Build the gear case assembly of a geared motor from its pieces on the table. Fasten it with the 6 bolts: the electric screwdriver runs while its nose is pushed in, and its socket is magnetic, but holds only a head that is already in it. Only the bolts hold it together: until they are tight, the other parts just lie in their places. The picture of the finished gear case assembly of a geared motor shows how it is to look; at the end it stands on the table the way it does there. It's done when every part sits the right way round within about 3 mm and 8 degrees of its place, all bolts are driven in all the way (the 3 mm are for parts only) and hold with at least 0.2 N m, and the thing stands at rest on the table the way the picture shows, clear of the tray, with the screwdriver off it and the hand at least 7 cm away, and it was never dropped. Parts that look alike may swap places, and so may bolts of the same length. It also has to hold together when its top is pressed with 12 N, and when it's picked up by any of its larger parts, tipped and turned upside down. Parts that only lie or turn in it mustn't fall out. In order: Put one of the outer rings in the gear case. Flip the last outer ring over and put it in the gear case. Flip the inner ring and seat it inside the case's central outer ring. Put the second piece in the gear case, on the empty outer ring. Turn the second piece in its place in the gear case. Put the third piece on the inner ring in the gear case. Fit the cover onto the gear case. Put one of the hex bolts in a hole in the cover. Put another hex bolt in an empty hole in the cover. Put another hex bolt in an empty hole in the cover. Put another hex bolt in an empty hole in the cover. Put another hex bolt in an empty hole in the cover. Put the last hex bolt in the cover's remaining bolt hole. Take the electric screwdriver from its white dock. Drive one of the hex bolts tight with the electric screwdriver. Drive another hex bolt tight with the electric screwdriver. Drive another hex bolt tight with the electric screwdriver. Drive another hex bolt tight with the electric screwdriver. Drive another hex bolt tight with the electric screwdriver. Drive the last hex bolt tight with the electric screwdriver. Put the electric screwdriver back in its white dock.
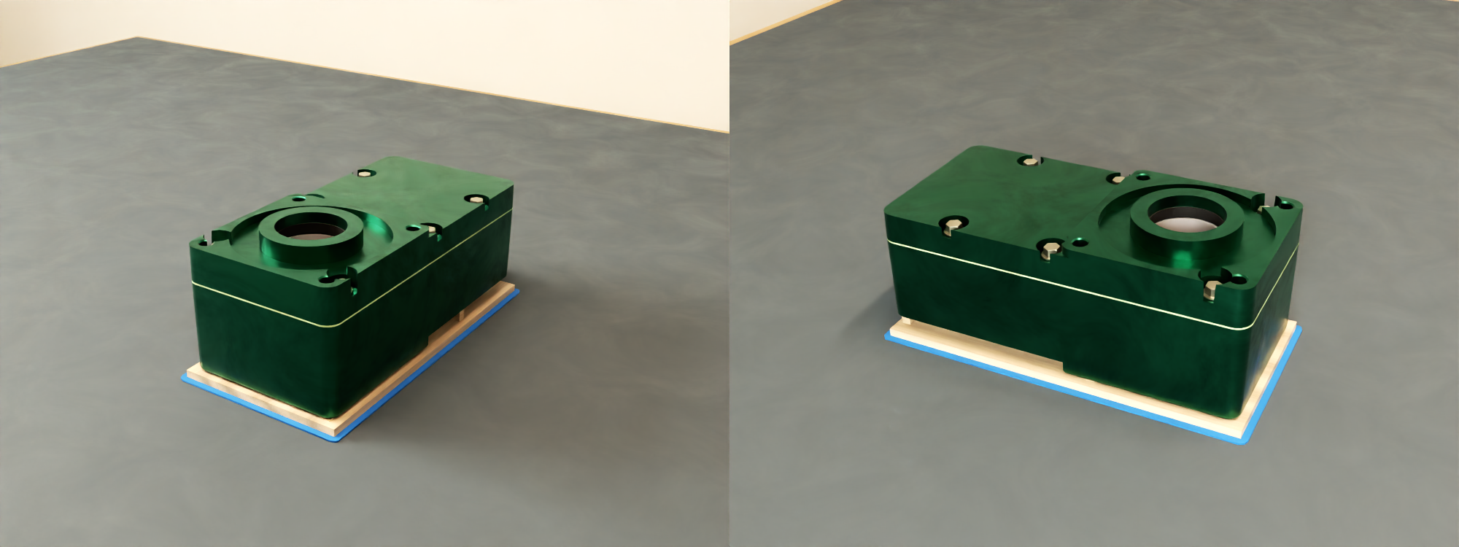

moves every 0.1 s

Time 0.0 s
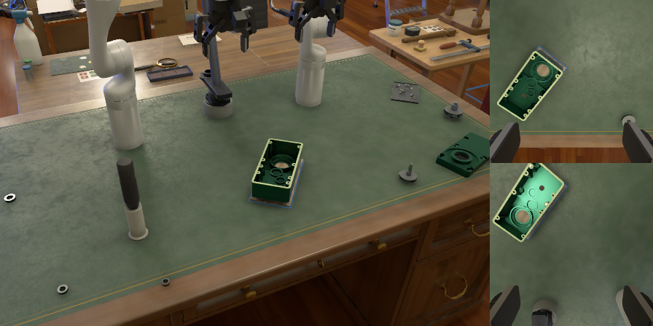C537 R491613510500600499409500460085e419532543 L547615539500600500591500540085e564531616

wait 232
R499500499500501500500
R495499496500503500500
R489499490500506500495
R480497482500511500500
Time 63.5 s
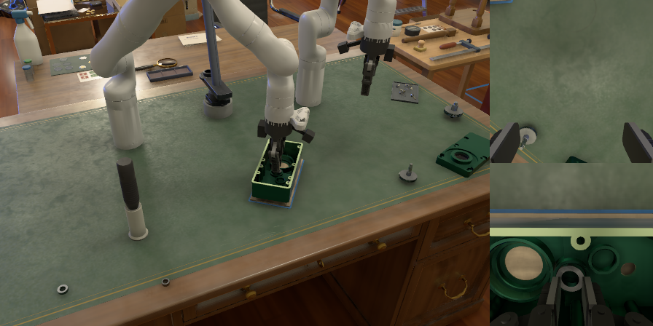C537 R524695509501600500474500403019e465564504 L589655547499600501531500595085e569532610

hold
R500500500500500500489
R500501500
hold
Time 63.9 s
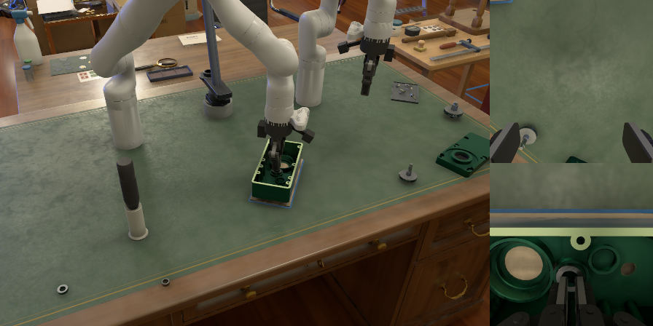C537 R524695509501600500474500403007e465564504 L589655547499600501531500595085e569532610

hold
R500501500
R500504500
R500506500
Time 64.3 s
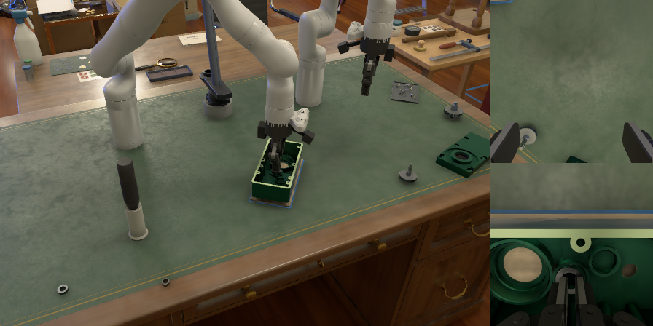C537 R524696509500600500474500403007e465564504 L589655547499600501531500595085e569532610

R500505500
R500504500
R500504500
R500503500
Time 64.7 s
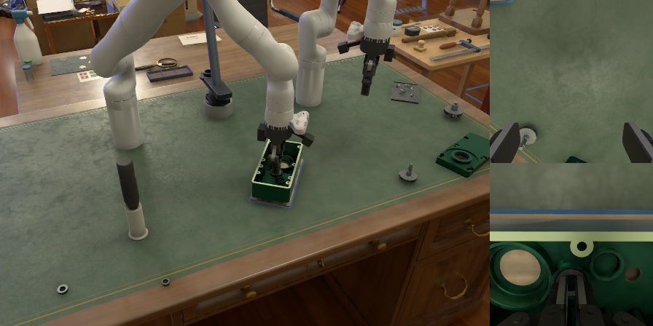C537 R524698509500600500474500403007e466565503 L589655547499600501531500595085e569532610

R500502500
R500502500500500500503
hold
R500499500500500500517
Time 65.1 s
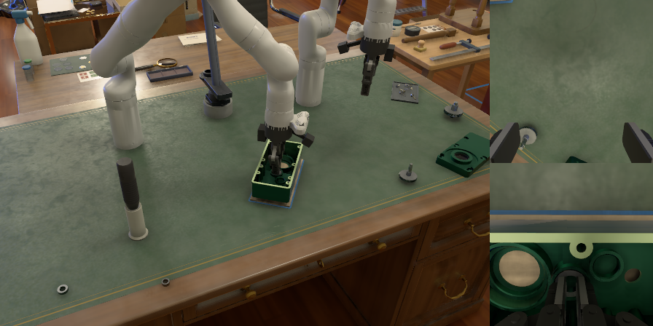C537 R524698509500600499474500403016e466565503 L589655547499600501531500595085e569532610

R500494501
R500490502500500500509
R499487499
R499491499
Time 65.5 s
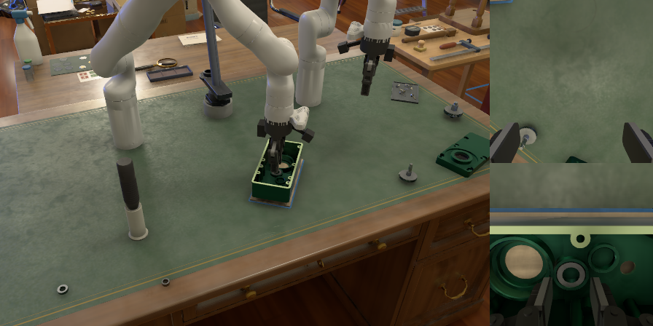C537 R524694509500600499474499403034e465563504 L589655547499600501531500595085e569532610

R500495500
hold
hold
hold
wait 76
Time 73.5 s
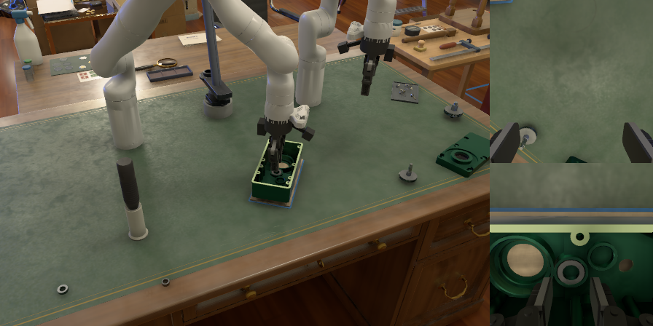C537 R524693509500600499474499403034e464563504 L589655547499600501531500595085e569532610

R500494500
R500487500
R500474497
R498466492500502500500
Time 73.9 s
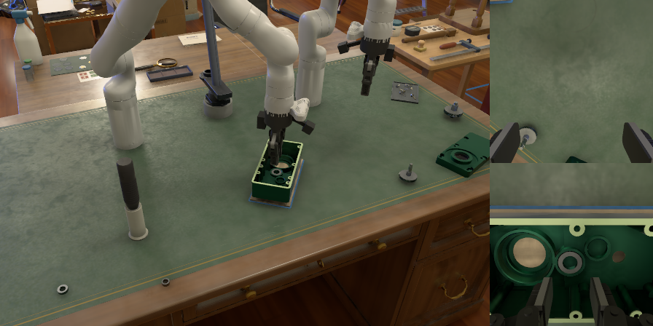C537 R524686508500600499474499403034e461560505 L589655547499600501531500595085e569532610

R493471476500506499500
R485486461501510500500e481495491
R481499449501513501500
R484503449500513500500
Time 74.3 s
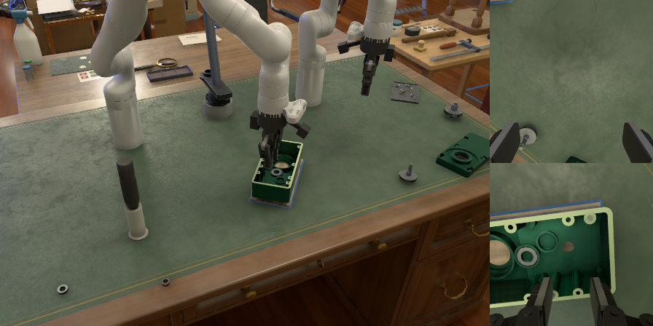C537 R519680492501600499460500408034e453557502 L589655547499600500531500595085e569532610

R484507449500513500500
R484507448500514500500
R483505448500514500500
R481505449500513500500
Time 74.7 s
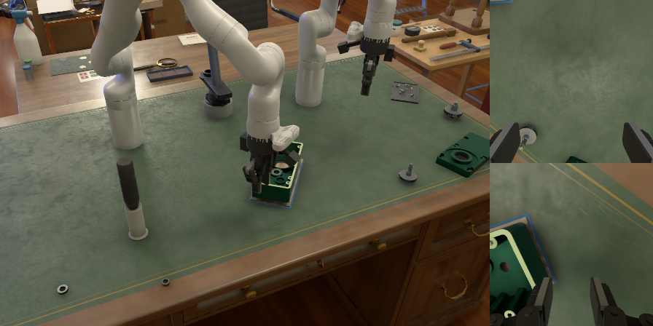C537 R511682470500600500443500418034e449561494 L589655547499600500531500595085e569532610

R479506449500514500500
R478506449500514500500
R475506451500514500500
R473505454500515500500
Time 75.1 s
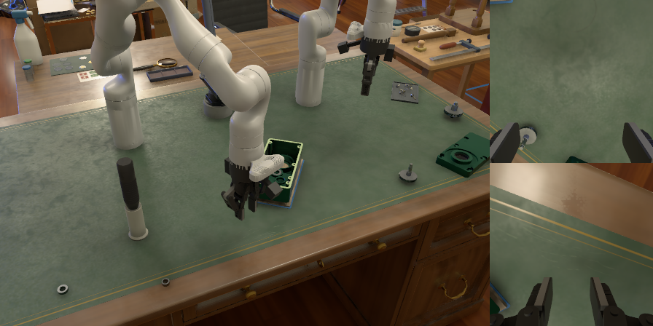C537 R502685449501600500427500432034e443566485 L589655547499600500531500595085e569532610

R469505458500515500500
R464505460500515500500
R460504463499516500500
R457504467499516500504e480501493
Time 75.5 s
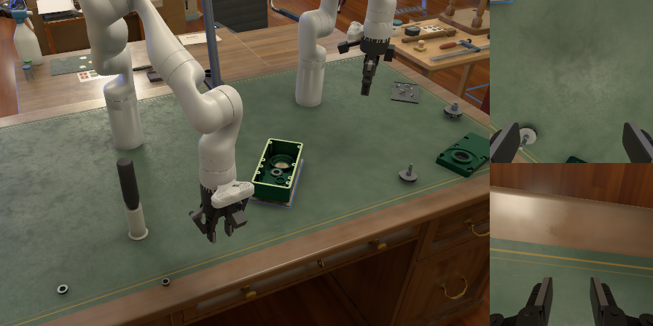C537 R486687432500600499413500450034e436569479 L589655547499600500531500595085e569532610

R453506471500516500500
R451506474500515500500
R451506477500515500500
R451506481500515500497
